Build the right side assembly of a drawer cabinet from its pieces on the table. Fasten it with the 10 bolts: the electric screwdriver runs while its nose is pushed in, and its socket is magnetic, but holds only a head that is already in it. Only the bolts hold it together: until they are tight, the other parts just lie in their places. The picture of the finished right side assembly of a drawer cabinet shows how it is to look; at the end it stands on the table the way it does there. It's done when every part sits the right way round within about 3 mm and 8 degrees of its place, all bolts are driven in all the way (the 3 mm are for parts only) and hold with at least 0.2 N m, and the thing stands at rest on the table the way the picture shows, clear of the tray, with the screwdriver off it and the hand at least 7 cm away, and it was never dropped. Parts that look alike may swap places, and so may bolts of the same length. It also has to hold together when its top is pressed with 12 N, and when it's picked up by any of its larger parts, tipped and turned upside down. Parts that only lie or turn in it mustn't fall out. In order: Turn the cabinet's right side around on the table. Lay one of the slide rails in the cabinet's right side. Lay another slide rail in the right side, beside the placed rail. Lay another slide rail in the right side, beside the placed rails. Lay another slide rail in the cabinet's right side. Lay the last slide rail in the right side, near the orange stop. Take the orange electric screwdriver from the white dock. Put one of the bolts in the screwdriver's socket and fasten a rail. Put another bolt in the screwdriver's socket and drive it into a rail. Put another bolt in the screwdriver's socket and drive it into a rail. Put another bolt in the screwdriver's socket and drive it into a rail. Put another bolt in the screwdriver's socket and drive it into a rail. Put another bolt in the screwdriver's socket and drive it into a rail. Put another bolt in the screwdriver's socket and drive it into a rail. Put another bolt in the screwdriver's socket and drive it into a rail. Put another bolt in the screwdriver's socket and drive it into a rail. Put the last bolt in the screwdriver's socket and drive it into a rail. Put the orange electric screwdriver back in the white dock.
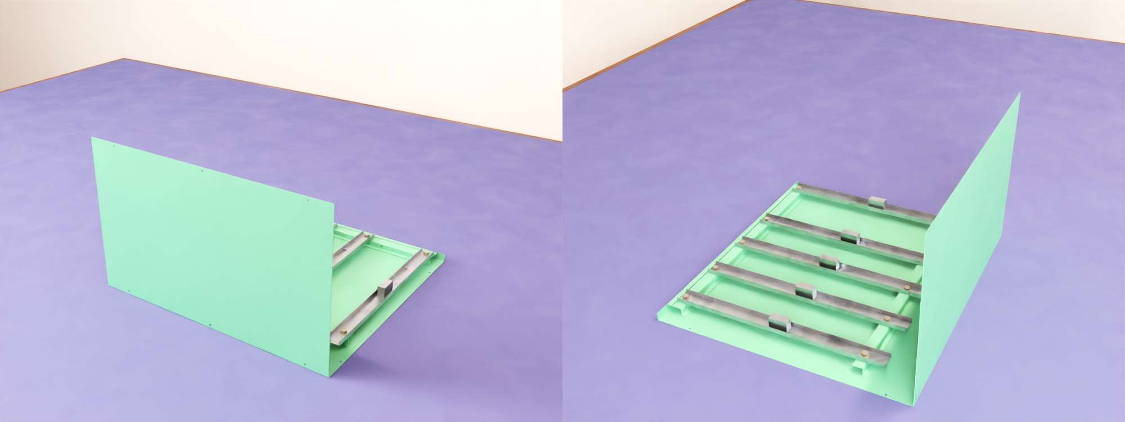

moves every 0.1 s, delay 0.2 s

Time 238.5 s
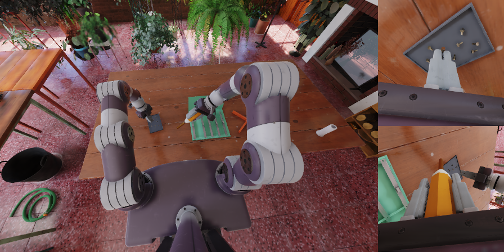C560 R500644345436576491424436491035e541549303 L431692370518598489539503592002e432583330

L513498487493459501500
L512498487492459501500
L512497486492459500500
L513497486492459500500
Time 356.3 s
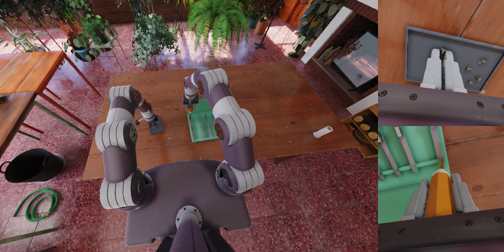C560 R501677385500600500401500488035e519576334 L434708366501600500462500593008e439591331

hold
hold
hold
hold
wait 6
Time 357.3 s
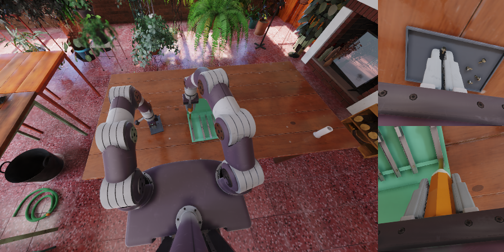C560 R501677385500600500401500488035e519576334 L434708366501600500462500593008e439591331

hold
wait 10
R501500498 L500500499
R501497499 L499499499
R502498498501500501500
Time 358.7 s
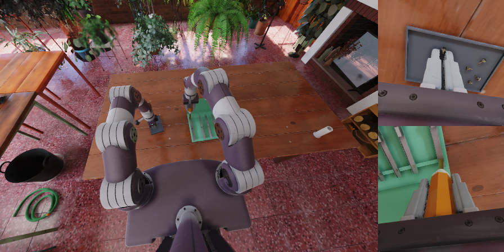C560 R501677385500600500401500488035e519576334 L434708366501600500462500593008e439591331

R505499498501500504500 L499500500500500500503
R507499498501500506500 L500500499500500500503
R508500498501501507500 L500500500501500501497
R508500498501500508500
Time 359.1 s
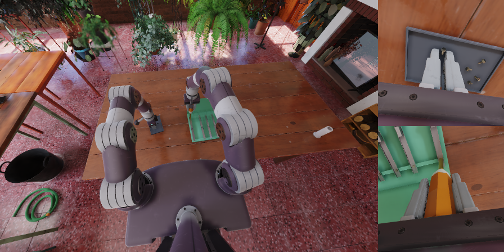C560 R502676385494600501401494488035e522574333 L434708366501600500462501593011e438591331

R509500498501500508500 L500500499500500500495
R509500498501500508500
R510500498501500508500
R510501497501500508500
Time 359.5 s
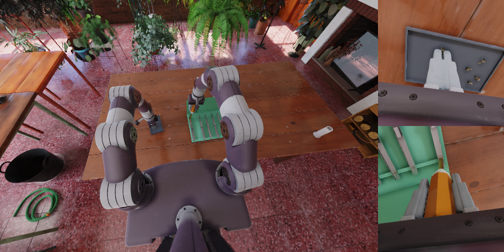C560 R507677384479598503403479487035e528572333 L434708366500600500462500593002e438590331

R510501497501500508500
R509501497501501507500
R508500498501500505500
R506499498500500503500 L499499499
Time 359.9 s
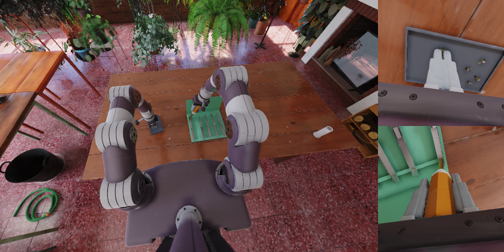C560 R510678384467594505406468487035e535573333 L433708366500600500462500593002e438590331

R504498498500500502500 L499497499
R503496498 L500493500
R503494498501500501500 L501489499
R503491499 L501485499
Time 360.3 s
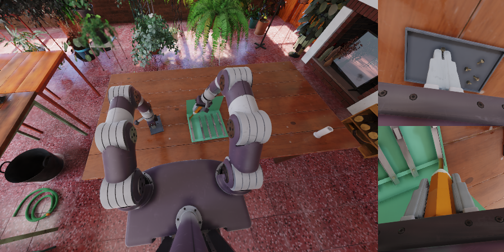C560 R511678383463593505408464487035e538573333 L434707366500600500462500593002e439589330

R502488499500500500500 L500483499
R501489499 L500487499
L500494499
hold
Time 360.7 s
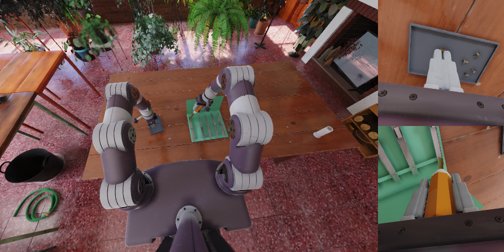C560 R512674383462592506408463487035e538571332 L433701366500600500462500593002e439585329

hold
hold
hold
hold
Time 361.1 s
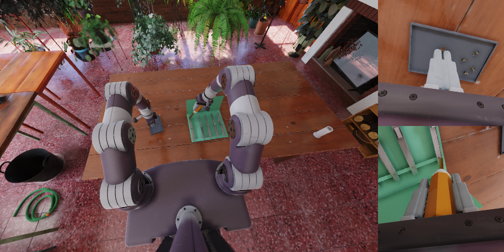C560 R512674383462592505408463487035e538571332 L434701366500600500462500593002e439584329

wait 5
L502496497500495500500
L504492494500487500500
L507491491500477500500
L510494487500469500500
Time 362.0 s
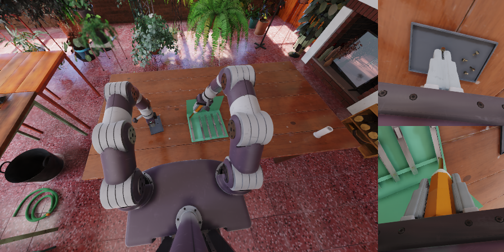C560 R512674383462592505408463487035e538571332 L434700365500600500457500590002e439583328

L512496485500462500500
L512498484500459499500
L513498484499458497500
L515498485499458494500
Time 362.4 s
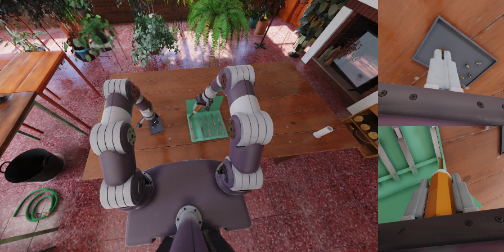C560 R512674383462592505408463487035e538571332 L438698360500600500420500560002e442579327

L516499485499458491500
L516499485498458488500
L516498484495458486500
L516497484494458485500
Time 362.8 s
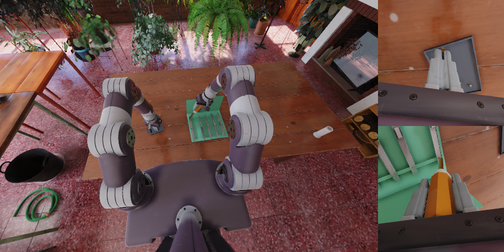C560 R512674383462592505408463487035e538571332 L446698353511599501401511494002e442577324

R498491495 L516497484492458484500
R496482489500500501500 L517497484490459483500
R490478476498500504500 L517496484488460483500
R483479462496499508500 L516495485486460484500
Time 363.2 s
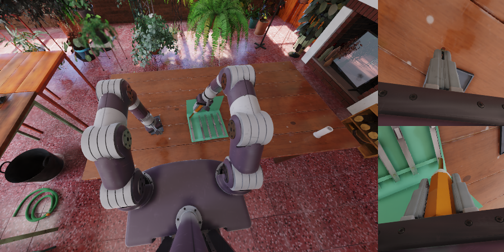C560 R511672382462592506408463487035e538568329 L452697348529596503422525442002e438577321

R479482453495498511500 L516495486484461485500
R477485450494498512500 L516495486483463485500e491503504
R477486449494498513500e499489480 L516495487483467487500
R478487450495498512500 L514494489484472490500
